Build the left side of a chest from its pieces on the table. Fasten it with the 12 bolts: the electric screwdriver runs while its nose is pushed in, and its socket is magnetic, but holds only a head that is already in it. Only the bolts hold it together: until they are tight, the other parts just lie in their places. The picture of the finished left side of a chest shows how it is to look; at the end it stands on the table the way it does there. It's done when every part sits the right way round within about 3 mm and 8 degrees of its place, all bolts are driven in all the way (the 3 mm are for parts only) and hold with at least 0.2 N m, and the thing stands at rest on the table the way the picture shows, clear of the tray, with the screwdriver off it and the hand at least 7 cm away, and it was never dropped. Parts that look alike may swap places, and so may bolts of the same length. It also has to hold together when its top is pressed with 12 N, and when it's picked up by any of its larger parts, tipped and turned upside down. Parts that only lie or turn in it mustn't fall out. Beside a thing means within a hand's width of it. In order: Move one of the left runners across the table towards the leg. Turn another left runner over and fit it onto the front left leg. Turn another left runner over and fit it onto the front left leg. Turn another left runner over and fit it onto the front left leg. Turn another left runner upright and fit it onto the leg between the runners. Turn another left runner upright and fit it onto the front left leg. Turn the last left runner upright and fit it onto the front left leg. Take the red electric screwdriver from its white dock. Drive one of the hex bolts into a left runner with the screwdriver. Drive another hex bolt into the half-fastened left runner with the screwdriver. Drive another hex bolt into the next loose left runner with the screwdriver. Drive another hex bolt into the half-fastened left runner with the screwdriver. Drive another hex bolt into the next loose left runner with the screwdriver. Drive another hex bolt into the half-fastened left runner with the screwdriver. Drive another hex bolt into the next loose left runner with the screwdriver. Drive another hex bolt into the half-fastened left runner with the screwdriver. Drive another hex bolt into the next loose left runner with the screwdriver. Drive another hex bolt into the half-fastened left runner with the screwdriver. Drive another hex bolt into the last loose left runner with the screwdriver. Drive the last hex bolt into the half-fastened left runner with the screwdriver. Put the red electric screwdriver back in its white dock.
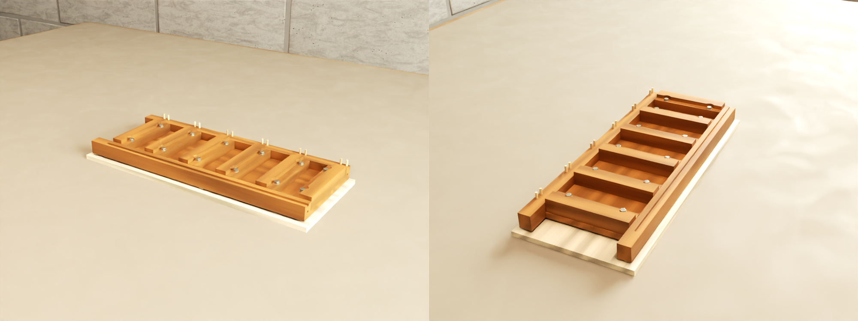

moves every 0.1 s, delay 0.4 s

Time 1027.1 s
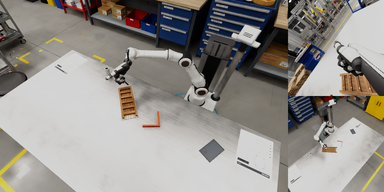C551 R460712445521526406404523485000t580641611i531554586m507551576r483552568l460554586e580697500

R502490517488502509500
R500495515490502506500
R499502510493501503500
R498507506496501501500
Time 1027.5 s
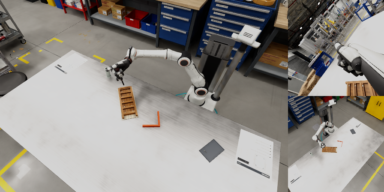C551 R460703452519509402402503481000t580641611i531554586m507551576r483552568l460554586e580698503

R499508502498501499500
R500506500
R500502499
R501500500501499500500
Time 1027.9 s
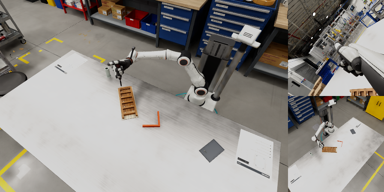C551 R460701459516495401402490485000t580641611i531554586m507551576r483552568l460554586e579698505

R501499500
hold
hold
hold
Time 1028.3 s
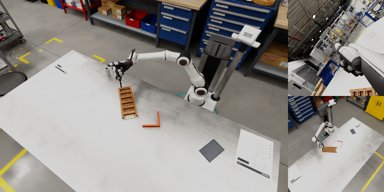C551 R459703459515493401401491485000t580641611i531554586m507551576r483552568l460554586e579699505

hold
hold
hold
hold
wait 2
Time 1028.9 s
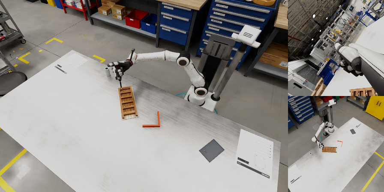C551 R459703459516493402402491485000t580641611i531554586m507551576r483552568l460554586e579699505

hold
hold
hold
hold
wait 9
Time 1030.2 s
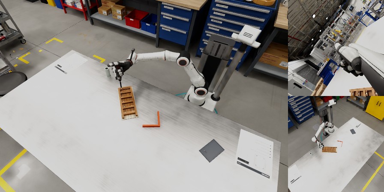C551 R459703459516493402402491485000t580641611i531554586m507551576r483552568l460554586e579699505

hold
R502500500
R502502500
R502503501
R501502501
R501501500
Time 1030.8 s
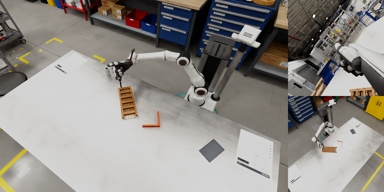C551 R459703459516493402402491485000t580641611i531554586m507551576r483552568l460554586e579699505

hold
R502500500
hold
R501501500
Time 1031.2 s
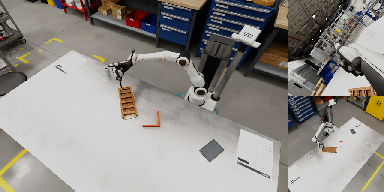C551 R459705459516493402402491485000t580641611i531554586m507551576r483552568l460554586e579699505

R501502500
R501499500
hold
hold
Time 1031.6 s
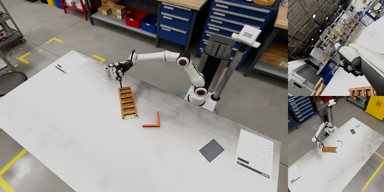C551 R459705459516493402402491485000t580641611i531554586m507551576r483552568l460554586e579699505

hold
hold
hold
hold
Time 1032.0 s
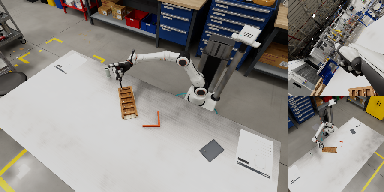C551 R459706459516493402402491485000t580641611i531554586m507551576r483552568l460554586e579699505

hold
hold
R501498500
hold
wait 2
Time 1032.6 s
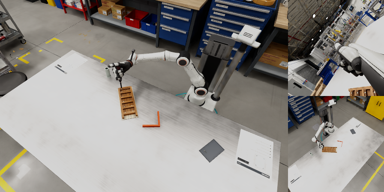C551 R459705459516493402402491485000t580641611i531554586m507551576r483552568l460554586e579699505

hold
hold
hold
hold
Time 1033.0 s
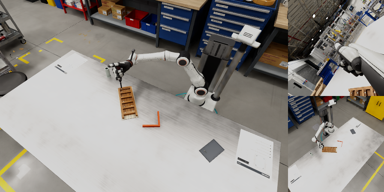C551 R459705459516493402402491485000t580641611i531554586m507551576r483552568l460554586e578699505

hold
R501497500
R501496500
R501496500
R501496500
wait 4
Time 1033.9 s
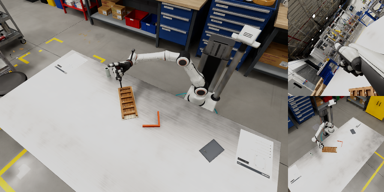C551 R459705459516493402402491485000t580641611i531554586m507551576r483552568l460554586e579699505

hold
hold
hold
hold
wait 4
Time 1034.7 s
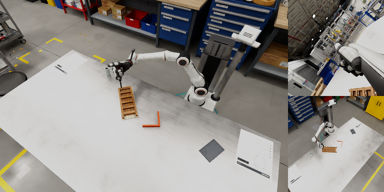C551 R459704459516493402402491485000t580641611i531554586m507551576r483552568l460554586e579699505

hold
hold
hold
hold
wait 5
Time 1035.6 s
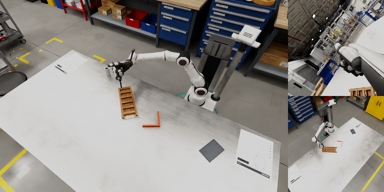C551 R459704459516493402402491485000t580641611i531554586m507551576r483552568l460554586e579699505

hold
R502499500
R502500500
R501501500
hold
R501500500
R501500500
R501501500
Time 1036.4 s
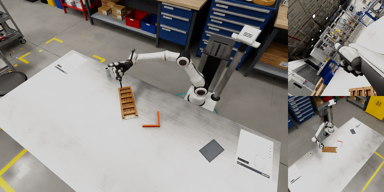C551 R459705460516493402402491485000t580641611i531554586m507551576r483552568l460554586e579699505

R501502500
R501502500
R501503500
R501503500
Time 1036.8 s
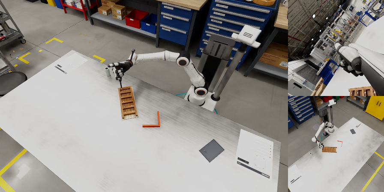C551 R459706460516493402402491485000t580641611i531554586m507551576r483552568l460554586e578699505

R501503500
hold
R501500500
hold
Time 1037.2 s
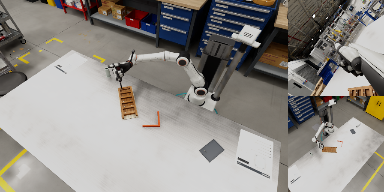C551 R459707460516493402402491485000t580641611i531554586m507551576r483552568l460554586e578699505

hold
hold
hold
hold
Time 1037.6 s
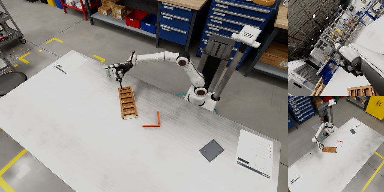C551 R459708460516493402402491485000t580641611i531554585m507551576r483552568l460554586e578700505

hold
hold
hold
hold
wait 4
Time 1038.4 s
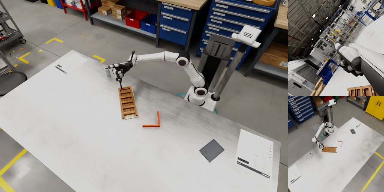C551 R459708460516493402402491485000t580641611i531554585m507551576r483552568l460554586e578700505

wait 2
R501501500
R501502499
R501503499
R501503499
R501503499
R501503499
hold
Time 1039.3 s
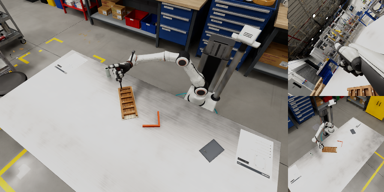C551 R459708459516494402402491485000t580641611i531554585m507551576r483552568l460554586e578700505

hold
hold
R501503500
hold
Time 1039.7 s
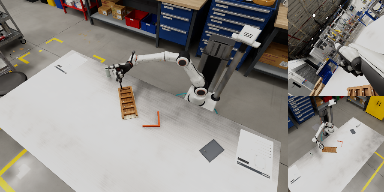C551 R459709459516494401402491485000t580641611i531554585m507551576r483552568l460554586e578700505

hold
hold
hold
hold
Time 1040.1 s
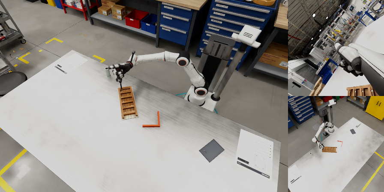C551 R459709459516494401402491484000t580641611i531554585m507551576r483552568l460554586e578700505

hold
hold
hold
R500503500
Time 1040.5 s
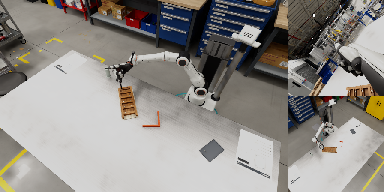C551 R459709459516495401402491484000t580641611i531554585m507551576r483552568l460554586e578700505

hold
hold
hold
hold
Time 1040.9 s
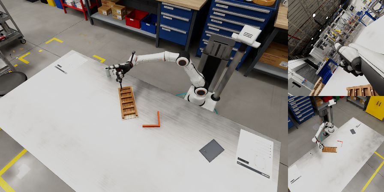C551 R459709459516494401402491484000t580641611i531554585m507551576r483552568l460554586e578700505

hold
hold
R501503500
hold
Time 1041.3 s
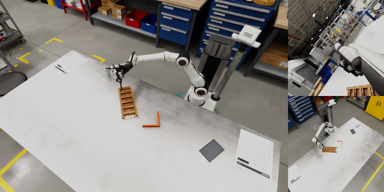C551 R459710459516495401402491484000t580641611i531554585m507551576r483552568l460554586e578700505

hold
hold
hold
hold
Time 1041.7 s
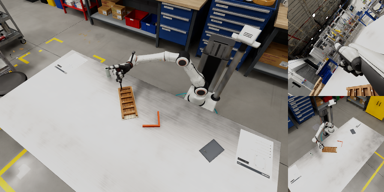C551 R459710459516494401402491484000t580641611i531554585m507551576r483552568l460554586e578700505

hold
R500503501
hold
hold
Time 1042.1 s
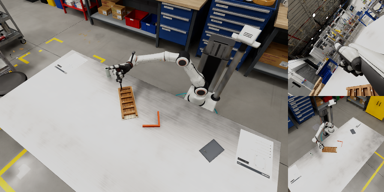C551 R459710459516495401402491484000t580641611i531554585m507551576r483552568l460554586e578700505

R501502500
hold
R501503500
hold
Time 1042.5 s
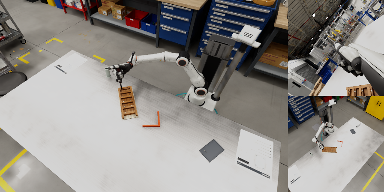C551 R459710459516494401402491484000t580641611i531554585m507551576r483552568l460554586e578700505

hold
hold
hold
R500503500
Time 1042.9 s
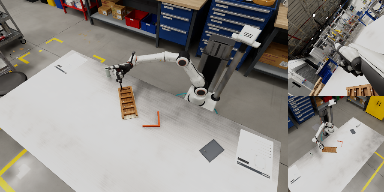C551 R459710459516494401402491484000t580641611i531554585m507551576r483552568l460554586e578700505

hold
hold
hold
hold
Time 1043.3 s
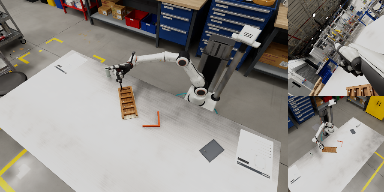C551 R459711459516494401402491484000t580641611i531554585m507551576r483552568l460554586e578700505

hold
Rl500501498
Rt501500500
hold
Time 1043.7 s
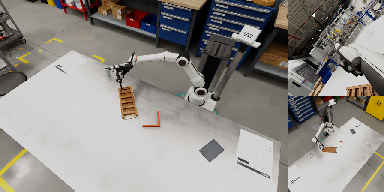C551 R459711459516495401402491484000t580641611i531554585m507551576r483552567l460554586e577700505

hold
Rt501500500
Rt504498501
Rt508496502
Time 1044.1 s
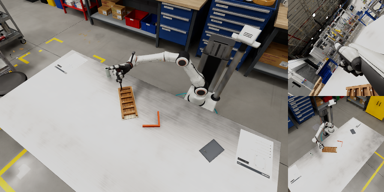C551 R459711459516495401402491484000t580641611i531554585m507551576r483552568l460554586e577700505

Rt509496502
hold
hold
hold
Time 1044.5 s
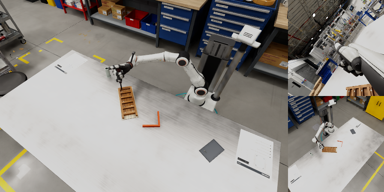C551 R459711459516495401402491484000t582640612i531554585m507551576r483552568l460554586e578700505

hold
hold
hold
hold
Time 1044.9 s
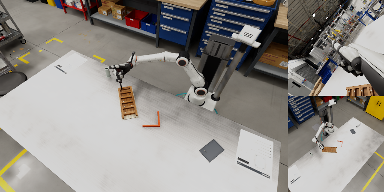C551 R459711459516495401402491484000t592636614i531554585m507551576r483552567l460554586e578700505

R501502500
R503500499501500501500
R507500496503500503500
R514503489506501507500
R521508483509501511500
R524511481511500513500
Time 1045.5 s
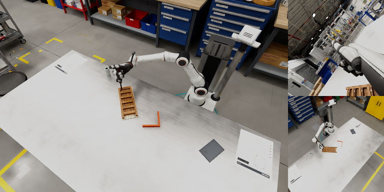C551 R459711459516495401402490484000t592636614i531554585m507551576r483552568l460554586e578700505

R523514481512500513500
R521515481512501512500
R518515483511501511500
R515514487509500509500
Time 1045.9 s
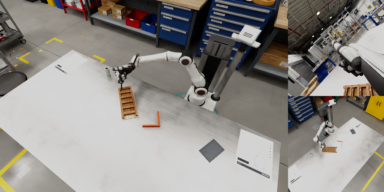C551 R466714453515507401403480484000t592636614i531554585m507551576r483552568l460554586e583696503

R511511491507500507500
R507505495505500504500
R504500498
R503495499
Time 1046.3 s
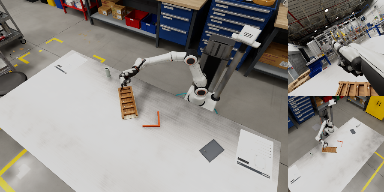C551 R474722445511525404408465481000t592636614i531554585m507551576r483552568l460554586e590691500

R504493498
R505490497
R506487496
R506486496
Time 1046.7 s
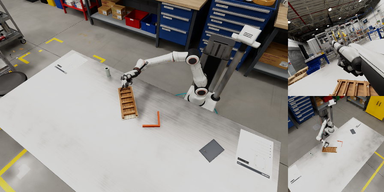C551 R476725443509530405410462479000t592636614i531554585m507551576r483552568l460554586e593690499

R506489497
R504494499501500501500
hold
hold
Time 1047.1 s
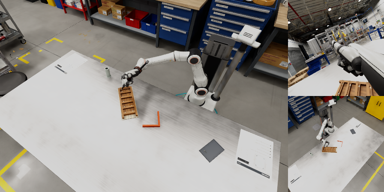C551 R478721442509530405410462479000t592636614i531554585m507551576r483552568l460554586e596689498

hold
hold
hold
hold
hold
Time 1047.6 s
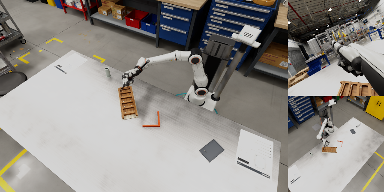C551 R479719441509530405410462479000t592636614i531554585m507551576r483552568l460554586e597688498

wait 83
R501498500502500501500
R504498498504499503500
R508499496506498505500
R512505494510496506500
R515513494514495507500
R517518494516493507500
R519520495517492507500
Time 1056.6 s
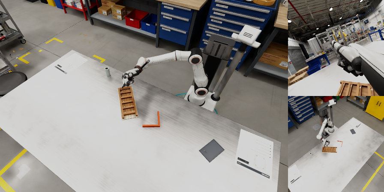C551 R480719441509533406411460477000t592636614i531554585m507551576r483552568l460554586e598688498

R519521496517492508500
R518522498517492508500
R518523500517491507500
R519523501516491507500
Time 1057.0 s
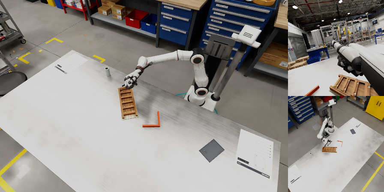C551 R486728439513551415417458462000t592636614i531554585m507551576r483552568l460554586e600687497

R525519498515490507500
R533513493514489506500
R542506486512489505500
R548502481509489504500
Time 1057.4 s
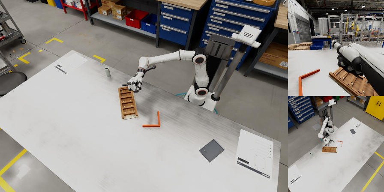C551 R495740439516571432427461443000t592636614i531554585m507551576r483552568l460554586e603686496

R550499480508488505500
R551499480508487505500
R550500480508487505500
R550501481508486506500
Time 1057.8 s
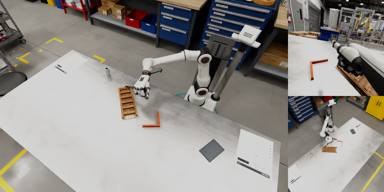C551 R510746436518583448440467427000t592636614i531554585m507551576r483552568l460554586e612683494

R551502483507485506500
R548503485507485507500
R539505491508486508500
R532507497509486508500
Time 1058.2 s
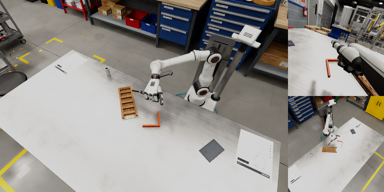C551 R535748427519591463460473412000t592636614i531554585m507551576r483552568l460554586e630681493

R526509501509486508500
R522509503509486509500
R520508505509486510500
R517507506509486509500
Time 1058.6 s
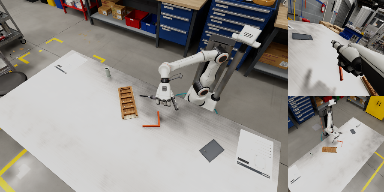C551 R552752424514597479483481403000t592636614i531554585m507551576r483552568l460554586e641682496

R515506507509487509500
R514506507508487509500
R512504506508486510500
R509503506508486510500
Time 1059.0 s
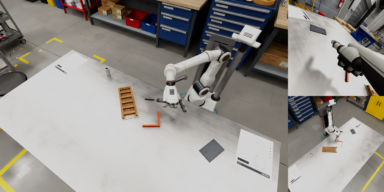C551 R559756426504600492503492400000t592636614i531554585m507551576r483552568l460554586e645683498

R507501506508486510500
R506500505507487509500
R504499504507487509500
R502499504507488509500
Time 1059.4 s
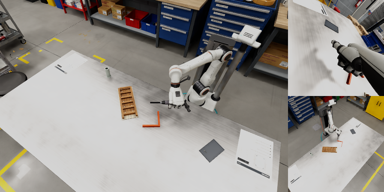C551 R564759430490599505523507403000t592636614i531554585m507551576r483552568l460554586e649684502

R501498502504493505500
hold
hold
R500499500499500500500
